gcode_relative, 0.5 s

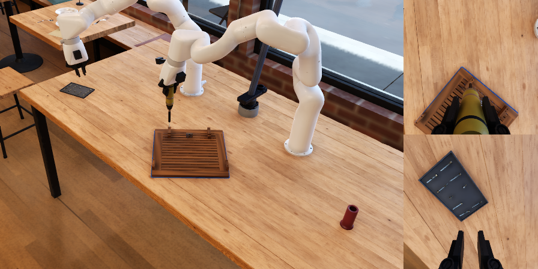R 492 -680 132, -7 14 -99, -95 30 11, 20. L 408 -138 238, -3 -26 -97, -100 9 1, 33. Camera 1456 942 1137, -61 -52 -60, -68 73 6

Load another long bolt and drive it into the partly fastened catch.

T1 G91 G1 X-0.2 Y-50.9 Z-22.6 A-4.4 B-2.8 C-36.3 S20.0
T2 G91 G1 X-1.1 Y0.8 Z-3.1 A0.0 B0.0 C0.0 S0.0
